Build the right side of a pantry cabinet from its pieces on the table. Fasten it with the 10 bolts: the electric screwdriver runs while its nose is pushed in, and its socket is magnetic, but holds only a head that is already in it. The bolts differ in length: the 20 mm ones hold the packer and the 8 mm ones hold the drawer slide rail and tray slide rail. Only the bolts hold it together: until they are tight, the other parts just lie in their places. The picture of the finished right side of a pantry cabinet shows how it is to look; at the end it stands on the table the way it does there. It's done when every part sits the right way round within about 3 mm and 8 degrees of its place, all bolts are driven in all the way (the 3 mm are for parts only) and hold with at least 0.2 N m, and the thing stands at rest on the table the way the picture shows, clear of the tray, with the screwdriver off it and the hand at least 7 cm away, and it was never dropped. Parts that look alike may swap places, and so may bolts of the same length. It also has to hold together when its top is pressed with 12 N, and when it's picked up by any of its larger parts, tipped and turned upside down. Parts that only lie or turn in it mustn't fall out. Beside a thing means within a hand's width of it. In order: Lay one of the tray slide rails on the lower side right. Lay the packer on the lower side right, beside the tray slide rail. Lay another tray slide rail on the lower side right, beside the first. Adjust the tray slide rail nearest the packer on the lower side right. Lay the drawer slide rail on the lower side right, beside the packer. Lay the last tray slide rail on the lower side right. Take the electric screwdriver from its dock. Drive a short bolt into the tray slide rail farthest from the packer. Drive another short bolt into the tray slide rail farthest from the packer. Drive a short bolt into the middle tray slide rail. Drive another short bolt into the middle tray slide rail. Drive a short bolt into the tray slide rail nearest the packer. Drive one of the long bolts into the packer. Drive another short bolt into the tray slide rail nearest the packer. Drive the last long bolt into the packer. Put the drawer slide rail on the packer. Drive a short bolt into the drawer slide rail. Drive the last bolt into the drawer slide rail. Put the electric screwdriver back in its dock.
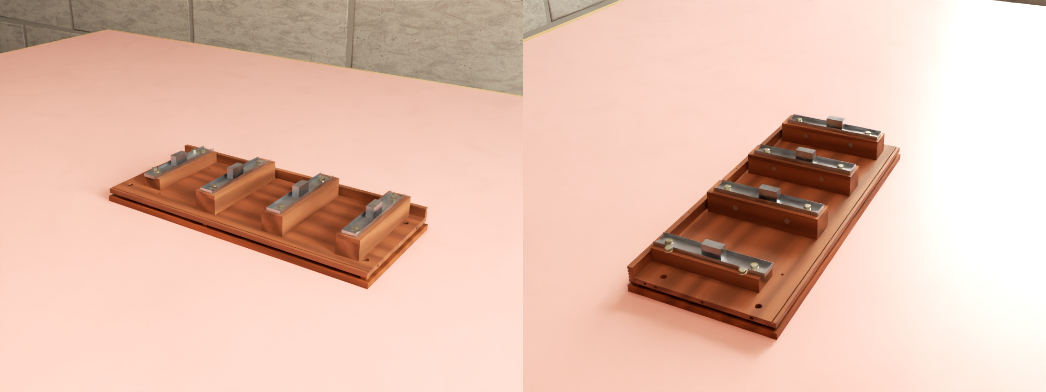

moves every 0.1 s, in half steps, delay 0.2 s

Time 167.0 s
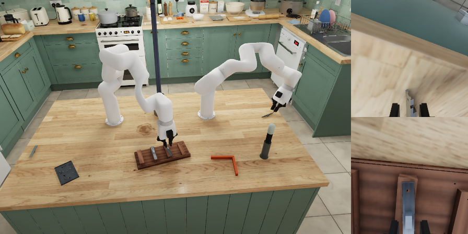C536 R484737507501600500592500539022e419625573 L671747600462591482543500410020e603643576

hold
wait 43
R500504500 L498504498
R500516498 L494514497
R498528498 L491522495
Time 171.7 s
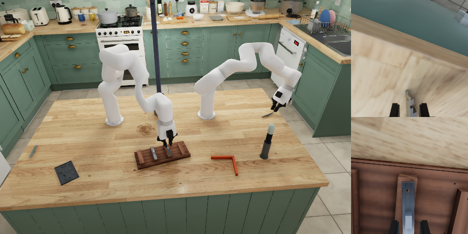C536 R484737507501600499592500539022e419625573 L671746600463591482543500410020e603643576

R498530498 L489526495
R500522498 L491520495
L494512497
L498504500
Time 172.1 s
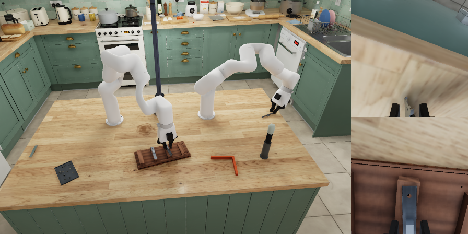C536 R484742506501600500592500539022e421627571 L669751599463591482543500410020e603644575

R500498500
R500500500500500500478 L500500500500500500480
hold
R500500500
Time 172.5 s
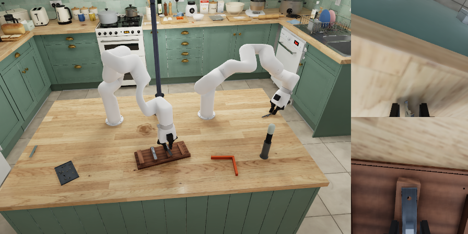C536 R484743506501600500592500539022e421627571 L668752599463591482543500410020e603644575

hold
hold
hold
hold
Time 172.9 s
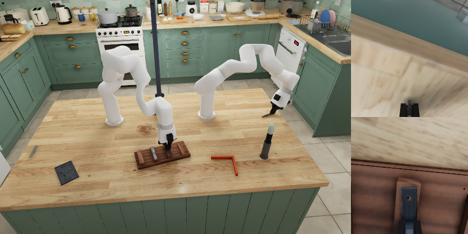C536 R484743506501600500592500539007e421627571 L668752599463591482543500410003e603644575

hold
hold
hold
hold
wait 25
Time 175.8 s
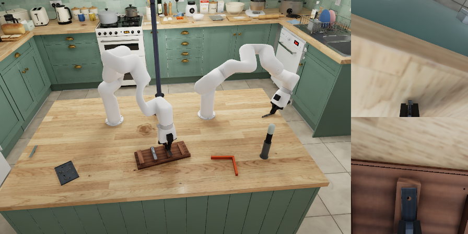C536 R484743506501600500592500539007e421627571 L668752599463591482543500410003e603644575

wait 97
R500500500500502500500
R494498499500512500500
R490498499500520500500
R492498499500516500500
hold
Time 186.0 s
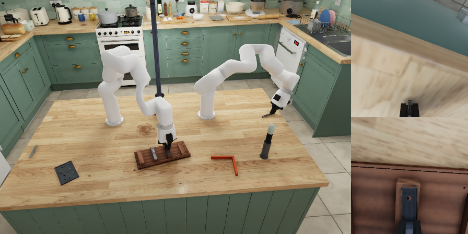C536 R483743506500600500594500534007e421627571 L668752599463591482543500410003e603644575

R500502500
hold
hold
hold
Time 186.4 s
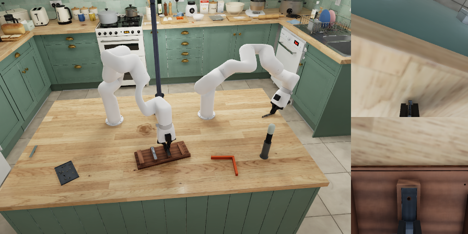C536 R482743506500600500596500529007e421627571 L668752599463591482543500410003e603644575

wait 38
R500500500500500500515
hold
hold
hold
hold
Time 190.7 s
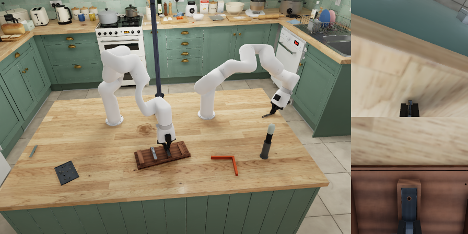C536 R483743506500600500596500529013e421627571 L668752599463591482543500410003e603644575

hold
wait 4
R500490502 L500490500
R500476502 L500476500
R504464500500502498500 L498454498500502500500
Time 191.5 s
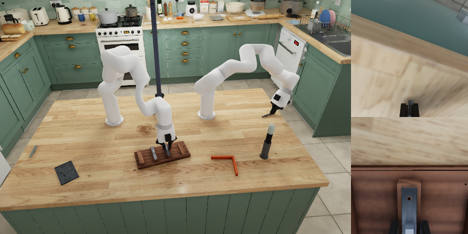C536 R483743506500600500596500529022e421626572 L668752599463591482543500410003e603644575

R504464499502506498500 L491438495500504502500
R506466497502514496500 L477428487498510502500
R508470497505526495500 L460430481498516502500e450456500
R515468496507538493500 L437440470498522504500
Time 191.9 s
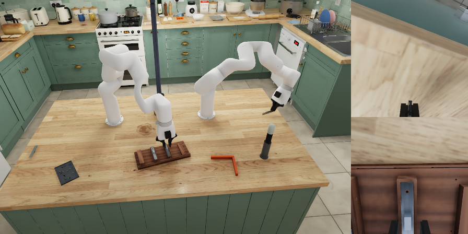C536 R483737506501600500596499528022e418625573 L668743598463591483542500409003e600640576

R516470498509550489500 L416450461496528503500
R518472498511556489500 L402462462495532505500
R519474496513560490500 L398470459495532505500
R521474497515560490500 L400478459495532507500
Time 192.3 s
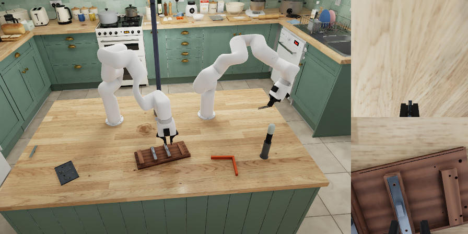C536 R486730506509600504600492497022e416623573 L653730592459590486526497403003e582626579

R519476496517560490500 L403482458495534507500
R521476497517558490500 L403486456493534507500
R522476499519558490500 L401484453493532507500
R523476497521558491500e504500502 L401482455493530509500
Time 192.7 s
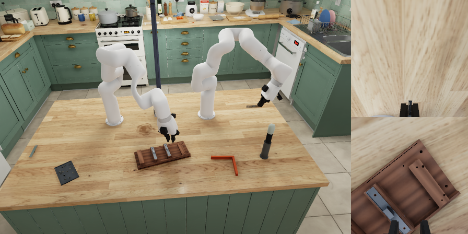C536 R489725505517598509591488459022e415623573 L636726585454588492506494400003e570619589

R521476495523558493500 L399478453491532509500
R524476499525556493500 L397478451491532509500
R524476499527556493500 L400478449491532509500
R521478495529556496500 L402482443491532511500
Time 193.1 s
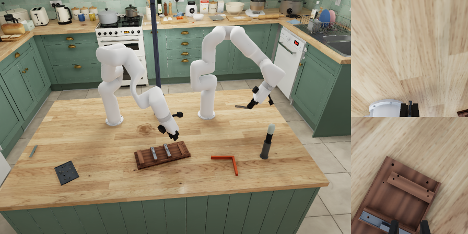C536 R495720505529595515562493421022e415623573 L612721574448585499481487403003e558616614

R525476497529556496500 L408482442489530511500
R523476497531554498500 L409482434488530513500
R523478497532552498500 L416482429488528513500
R523478495534552498500 L419482423488528513500
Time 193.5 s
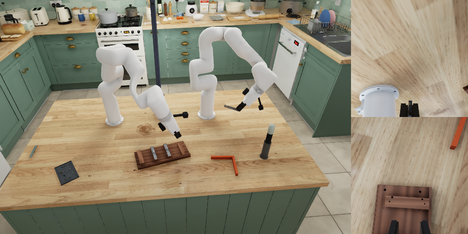C536 R500715504539590520525510404022e416624572 L593718562443582506461479410003e556617621

R525478497534552498500 L429480423488528513500
R525474497536552499500 L434478417486528512500
R523476497538550499500 L436480413486528514500
R523478497538548501500 L436482411486526514500
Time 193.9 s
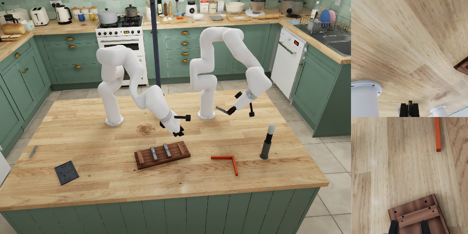C536 R505710503548584525489534407022e417625570 L576714546438578512445469422003e558616614

R525478497540548501500e510506497 L436484411486526514500
R526476499542546501500 L438484412484526516500
R523476495544546503500 L436482411484526516500
R523476495544544503500 L436482411484524516500
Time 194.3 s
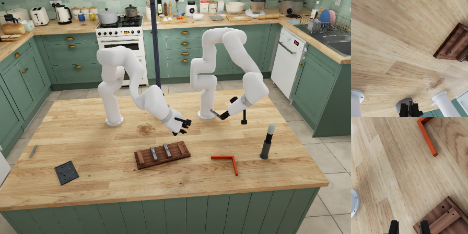C536 R510705503557577529459557429022e418626569 L563710529434573518435456438003e558615599

R523478497544540503500 L436484411484522516500
R523478497540536503500 L436486413486522516500
R523474497534530502500 L438484412488520515500
R521478497524522503500 L445486423491514511500
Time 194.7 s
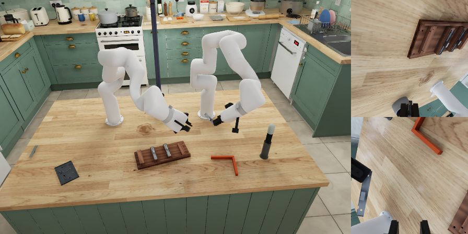C536 R514700502565569534441573465022e419627567 L550706511430567523431443455003e555618583

R521482497516514502500 L457488438493508507500
R522490501508506501500 L467496460495504505500
R523504507 L472508482
R519512508 L480514500
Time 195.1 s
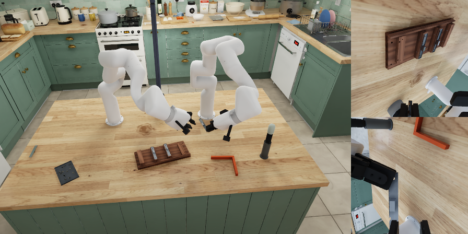C536 R519696501568564535436576486022e421628566 L539703497428564526431436466003e552621572

R511510507
hold
L502500500
hold
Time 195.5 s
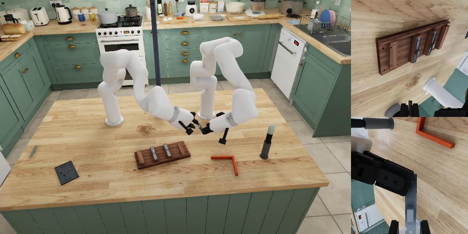C536 R522698502568564535436576486022e422629566 L535705496427564526432435466003e551621572

hold
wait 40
R506506503
R513512506500502502500
R519518510498500504500
